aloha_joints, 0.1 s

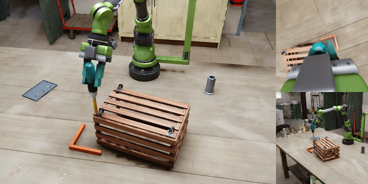R joints 4 17 -8 82 -12 59 -17, 529 -99 300, 51 -10 -86, -20 -98 -1, 34. Camera 1207 175 805, -78 -14 -61, -16 99 -1
[0.078, 0.288, -0.143, 1.434, -0.203, 1.024, -0.295, 0.36]

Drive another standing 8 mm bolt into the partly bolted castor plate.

[0.079, 0.281, -0.143, 1.444, -0.202, 1.019, -0.295, 0.00]
